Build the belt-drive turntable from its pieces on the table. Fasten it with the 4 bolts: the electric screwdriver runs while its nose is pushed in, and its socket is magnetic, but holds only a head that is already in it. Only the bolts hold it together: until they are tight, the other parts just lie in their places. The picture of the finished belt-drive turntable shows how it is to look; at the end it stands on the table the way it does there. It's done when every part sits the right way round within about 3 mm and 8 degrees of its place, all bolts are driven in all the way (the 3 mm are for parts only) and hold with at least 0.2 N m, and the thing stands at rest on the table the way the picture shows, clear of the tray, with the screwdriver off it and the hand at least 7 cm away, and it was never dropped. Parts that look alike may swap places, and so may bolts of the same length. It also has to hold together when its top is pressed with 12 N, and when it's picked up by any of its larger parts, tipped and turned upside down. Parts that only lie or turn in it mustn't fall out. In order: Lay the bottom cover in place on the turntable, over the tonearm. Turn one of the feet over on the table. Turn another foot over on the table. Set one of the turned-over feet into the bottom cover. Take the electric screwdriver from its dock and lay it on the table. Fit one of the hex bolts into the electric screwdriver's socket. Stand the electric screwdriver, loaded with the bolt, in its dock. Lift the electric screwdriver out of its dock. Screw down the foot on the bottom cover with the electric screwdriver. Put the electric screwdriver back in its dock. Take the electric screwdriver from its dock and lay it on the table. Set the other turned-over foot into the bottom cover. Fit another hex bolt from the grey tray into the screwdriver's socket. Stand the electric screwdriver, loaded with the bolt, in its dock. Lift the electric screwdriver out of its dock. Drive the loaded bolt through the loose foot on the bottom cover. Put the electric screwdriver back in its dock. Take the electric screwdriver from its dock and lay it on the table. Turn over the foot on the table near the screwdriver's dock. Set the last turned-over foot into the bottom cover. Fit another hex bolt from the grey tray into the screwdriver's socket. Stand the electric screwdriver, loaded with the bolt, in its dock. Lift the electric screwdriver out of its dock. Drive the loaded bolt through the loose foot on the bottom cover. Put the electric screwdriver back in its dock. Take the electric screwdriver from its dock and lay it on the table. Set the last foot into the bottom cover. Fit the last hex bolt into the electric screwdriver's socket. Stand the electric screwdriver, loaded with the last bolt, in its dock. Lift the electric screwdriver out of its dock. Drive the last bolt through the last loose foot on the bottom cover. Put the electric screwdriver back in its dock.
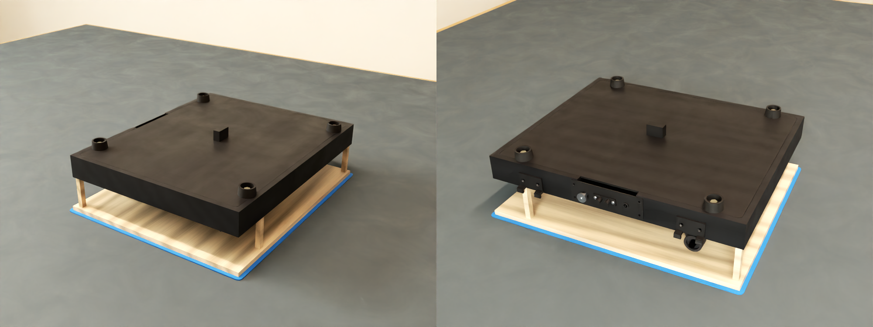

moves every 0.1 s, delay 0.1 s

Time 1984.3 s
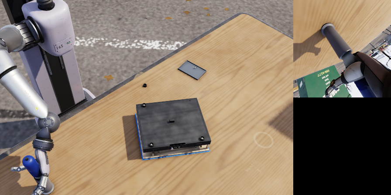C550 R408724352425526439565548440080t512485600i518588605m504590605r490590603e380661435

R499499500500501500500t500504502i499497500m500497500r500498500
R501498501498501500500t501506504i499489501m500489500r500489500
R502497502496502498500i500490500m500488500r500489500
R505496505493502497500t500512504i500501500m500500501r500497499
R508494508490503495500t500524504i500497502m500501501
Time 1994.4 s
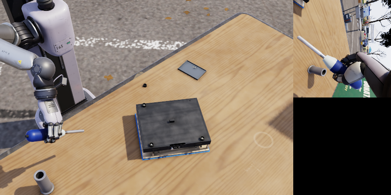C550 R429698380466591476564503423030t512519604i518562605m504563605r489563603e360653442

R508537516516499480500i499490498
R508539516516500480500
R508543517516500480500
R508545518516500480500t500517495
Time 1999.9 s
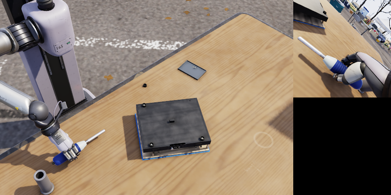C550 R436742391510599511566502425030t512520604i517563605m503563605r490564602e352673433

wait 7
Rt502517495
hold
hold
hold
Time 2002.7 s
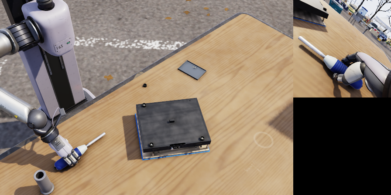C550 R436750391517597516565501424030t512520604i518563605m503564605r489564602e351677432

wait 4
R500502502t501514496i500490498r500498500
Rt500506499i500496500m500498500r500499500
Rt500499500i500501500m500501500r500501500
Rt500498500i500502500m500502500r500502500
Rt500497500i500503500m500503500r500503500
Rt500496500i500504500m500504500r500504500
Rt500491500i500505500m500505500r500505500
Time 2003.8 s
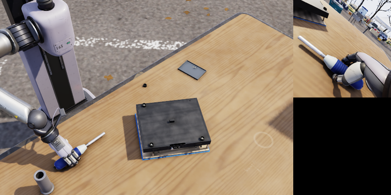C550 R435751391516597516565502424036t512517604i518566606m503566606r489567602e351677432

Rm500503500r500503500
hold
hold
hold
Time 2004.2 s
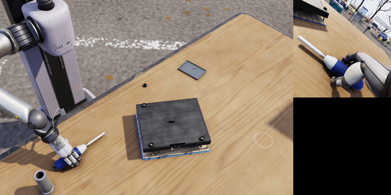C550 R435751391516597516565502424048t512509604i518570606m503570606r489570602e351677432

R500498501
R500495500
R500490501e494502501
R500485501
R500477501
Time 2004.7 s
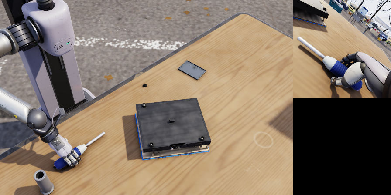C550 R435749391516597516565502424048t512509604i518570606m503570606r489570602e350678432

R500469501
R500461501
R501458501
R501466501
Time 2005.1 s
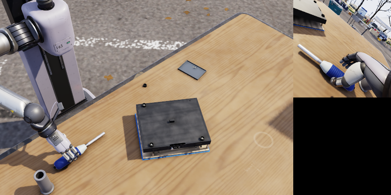C550 R435739391516597516565501424048t512509604i518570606m503570606r489570602e348676434

hold
hold
hold
hold
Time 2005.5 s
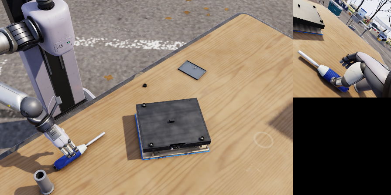C550 R435734391516597516565502424048t512509604i518570606m503570606r489570602e347674434

hold
hold
hold
hold
hold
R500499501
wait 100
R501498501
R501492501
R501484501
R500473500
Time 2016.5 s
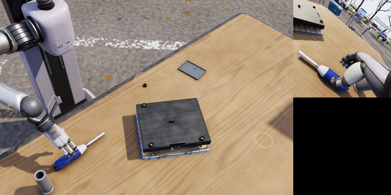C550 R436732391516597516565502424048t512509604i518570606m503570606r489570602e347674435

R500466500
R500467500
R500472501
R501481501
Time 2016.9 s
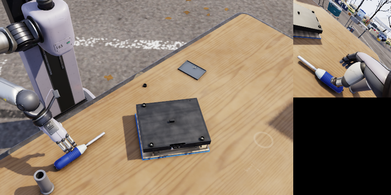C550 R435723391516597516565502424048t512509604i518570606m503570606r489570602e346672436

hold
hold
R500498501
hold
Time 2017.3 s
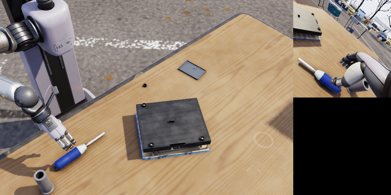C550 R435720391516597516565502424048t512509604i518570606m503570606r489570602e346671436

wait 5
Rt501499501i500501500m500499499
Rt501495501i499506500m500488495r500494499
Rt500488501i497513500m501473480r501477489
Rt500484499i496516499m502470466r502465468
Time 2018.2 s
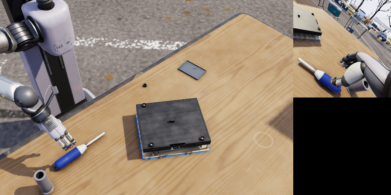C550 R435721391516597516565502424050t513503605i517577606m503555598r490561600e346671436

Rt500486498i496512498m502481465r502472461
Rr501488469
Rr501498485
Rm500500497r500499494
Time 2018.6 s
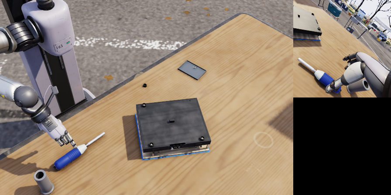C550 R435721391516597516565502424060t512490603i513589604m505536564r491533559e346671436

Rr500500496
hold
hold
hold
B500501500
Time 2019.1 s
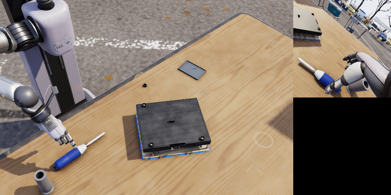C550 R435721391516597516565502424061t512489603i513589604m505537563r491533556e346671436

B500506500
B500515500
B500526500
B501536500
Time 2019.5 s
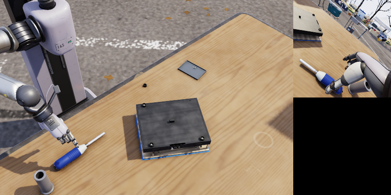C550 R439721394517597516565502424061t512489603i513589604m505537563r491533556e350671440

B501544500
B501552499
B500559499
B501565500
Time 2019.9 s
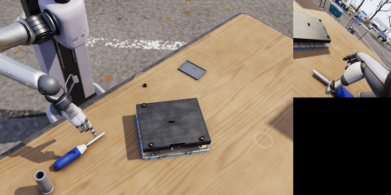C550 R455721407516597516565502424061t512489603i513589604m505537563r491533556e366671453

B501569500
B501571500
B501573499
B501573500
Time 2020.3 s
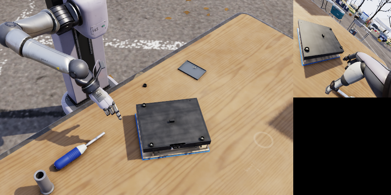C550 R477720426516597516565502424061t512489603i513589604m505537563r491533556e388671472

B501572500
B501569500
B501565499
B501560499
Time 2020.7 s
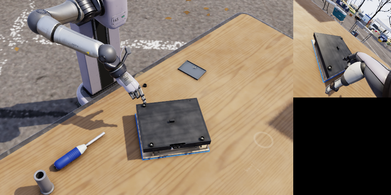C550 R499720445516597516565502424061t512489603i513589604m505537563r491533556e409671490

B501553500
B500545500
B500536500
B500527500
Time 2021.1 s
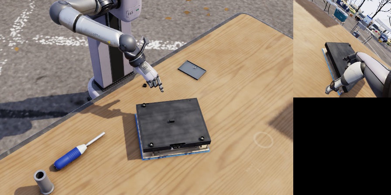C550 R513720457516597516565502424061t513489603i513589604m505537563r491533556e424671503

B501517500
B500508500
hold
hold
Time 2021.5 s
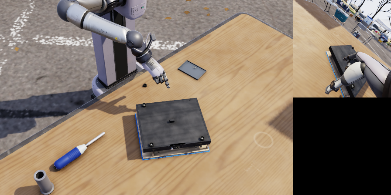C550 R517721460516597516565502424061t513489603i513589604m505537563r491533556e427671506

hold
hold
hold
hold
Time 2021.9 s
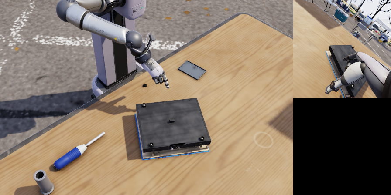C550 R517721460516597516565502424061t513489603i513589604m505537563r491533556e427671506

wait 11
R499499502500499500500t500507501i500494501
R497499505499497501500t500510499i500489497
R493499508499495502500t500512494i500488493
R488499513498491503500t500513488i500487487
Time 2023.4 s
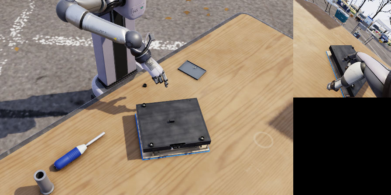C550 R516720461515598516566502425044t513500602i513577602m505537563r491533556e426671506

R484499518497488504500t500511488i500490490
R478500524496484506500t501512492i501490494
R475503528495482507500t501511496i501491498
R472511532495480508500t501507499i501495500
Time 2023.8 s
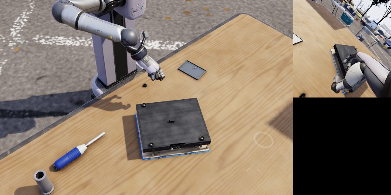C550 R510721467508599514576503435023t514515591i513563592m505537563r491533556e420675508

R473523532495481507500t500503500i500497500
R478537527496485506500
R484545521498490504500i500499500
R490547515499494502500i500499500
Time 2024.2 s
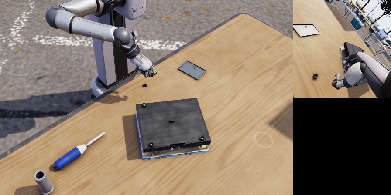C550 R502729475500600510586505449018t514518591i514560592m505537563r491533556e412685511

R493542510500496501500t500505498i501492497m500500498r500501499
R496533507t501512496i502487495m500500497r500500497
R497524504t501500500i500502500m500500501r500500501
R499514503500499501500m500500502r500500501
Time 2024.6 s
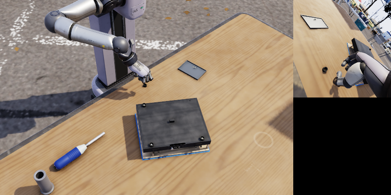C550 R500741477499600510588506452007t514525589i515552589m505536561r491534554e410690511

Rt500494502i499508503
R500502501
hold
hold
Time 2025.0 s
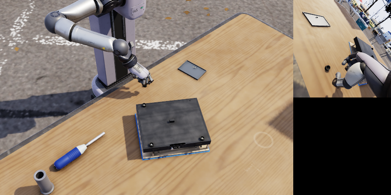C550 R500743477498600510588506453016t514519590i514560592m505537563r491534555e410690511

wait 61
R502502503
R504507505
R506513509
R508519512499501500500
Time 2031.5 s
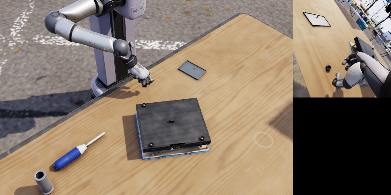C550 R500745478498600510588506453017t514519590i514560592m505537563r491534555e411689511

R508521513
R507523511
R505520508
R503518505
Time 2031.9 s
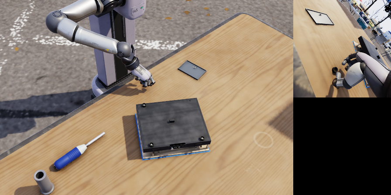C550 R502751482498600509587506452017t514519590i514560592m505537563r491534555e413688510

R501514502
R501511501
R500507500
hold
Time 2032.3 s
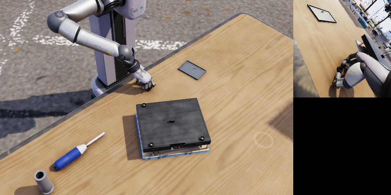C550 R503755482499600509587506452017t514519590i514560592m505537563r491534555e414687509

hold
hold
hold
hold
Ri499500500
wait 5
Ri500500501
hold
hold
Ri499500501
hold
hold
hold
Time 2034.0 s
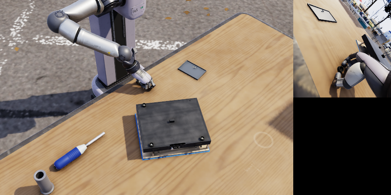C550 R503755482499600509587505452016t514519591i514560592m505537563r491534555e414687509

hold
hold
hold
hold
hold
hold
hold
hold
hold
hold
hold
hold
hold
Ri500501501
hold
Ri499501501
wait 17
Rt500503500i500497500
Rt500505500i500495500
hold
Ri500495500
Rt500502500i500495500
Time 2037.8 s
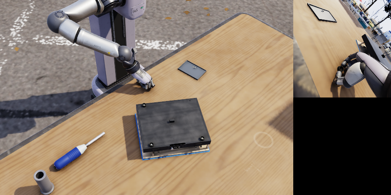C550 R502755482499600509587505452009t514524591i515555591m505537563r491534555e414687509

hold
Rt500502500i500495500
Rt500503500i500499500
Rt500500499m500500499
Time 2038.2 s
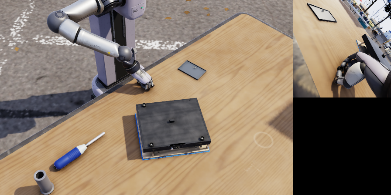C550 R502755482499600509587506452006t514525591i515551592m505537563r491534555e414687509

Rt501502498i501497498m500500497r500500498
hold
Rt501503499m500500497r500500497
Ri500497499m500500497
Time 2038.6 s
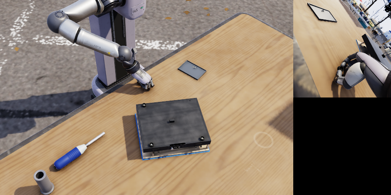C550 R502756482499600509587506452006t515525590i515551591m505537560r491534553e414687509

Rt500503499r500500498
Ri500496499m500500497r500500498
Rr500500498
Rr500501498
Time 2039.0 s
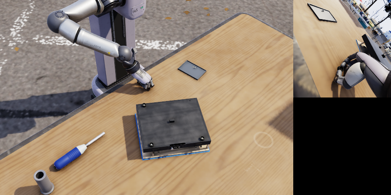C550 R502755482499600509587506452006t515525590i515551591m505537556r491534550e414687509

Rm500501499
Rr500501499
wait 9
R501499501t500502499
R501493500t499501500i500497499
R502484499m500499501r500500501
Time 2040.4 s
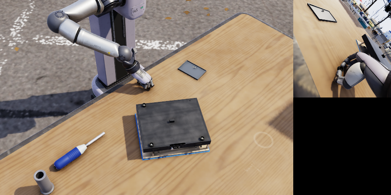C550 R502755482499600509587506452006t515525590i515551592m505538555r491535549e414687509

R503471497i500498499m500499502e495502503
R504458496t500501500r500499502
R506445494m500500502
R509437491r500499502
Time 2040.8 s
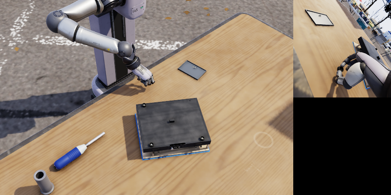C550 R503745481499600509587505451006t514525591i515550592m505537557r491534551e413687510

R518439484t500501499m500500502
R529446475
R541463466i500499499
R550478459
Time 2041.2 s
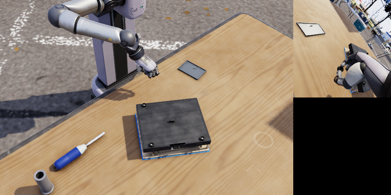C550 R510728474498600509587506452006t514525590i515551591m505536559r491534552e420676507

R556490455r500500501
R558496452
R559499452500500499500m500500501e574502481
R558502453
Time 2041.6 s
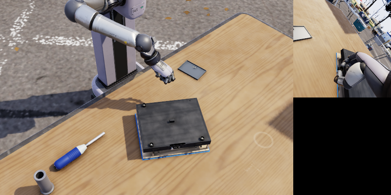C550 R527726460498599510587507452006t514525590i515551591m505536559r491534553e442669502

R553505457
R547509462
R537515470
R528521476
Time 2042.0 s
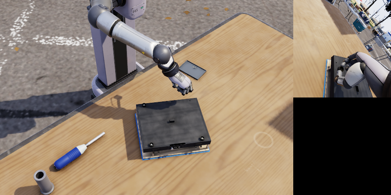C550 R542728448498599510588507452006t514525590i515551591m505536560r491534553e463675498

R518523485
R510521492
R504514497
hold
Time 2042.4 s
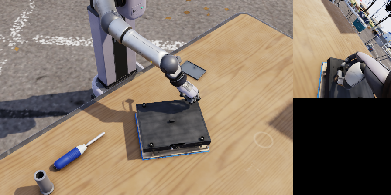C550 R547734444498599510587506452006t514525590i515551591m505536560r491534553e470681498

hold
R500501501
hold
hold
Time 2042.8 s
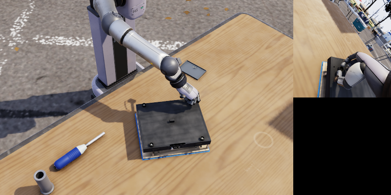C550 R547735444499600510587506452006t514525590i515551591m505536560r491534553e470681498

hold
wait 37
Rt501500500
hold
hold
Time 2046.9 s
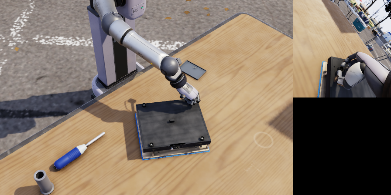C550 R547735444498600510587506452006t515525590i515551591m505536560r491534553e470681498

hold
hold
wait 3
Rt499500500
hold
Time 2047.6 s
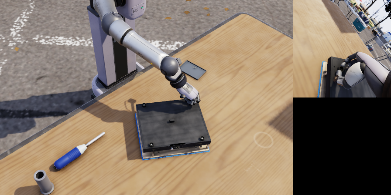C550 R547735444498600510587506452006t515525590i515551591m505536560r491534553e470681498

hold
Rt500501500
hold
hold
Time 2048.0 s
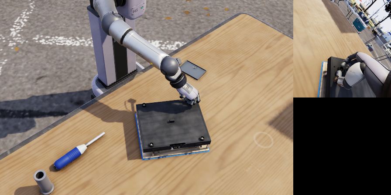C550 R547735444498600510587506452006t514525591i515551591m505536560r491534553e470681498

hold
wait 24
Ri500499500
hold
hold
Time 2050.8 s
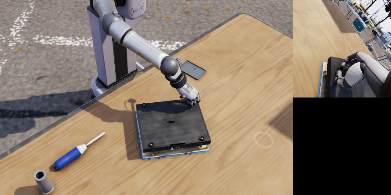C550 R547735444498600510587506452006t514525591i515551591m505536560r491534553e470681498

Ri500498500
hold
hold
Rt500502499
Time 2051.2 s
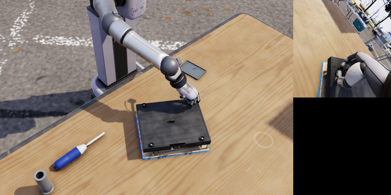C550 R547735444498600510587506452006t514525591i515550592m505536560r491534553e470681498

hold
hold
hold
hold
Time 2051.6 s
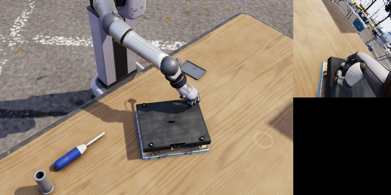C550 R547735444498600510587506452006t514525590i515550592m505536560r491534553e470681498

hold
hold
hold
Ri500498499
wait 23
Rt500501500
hold
hold
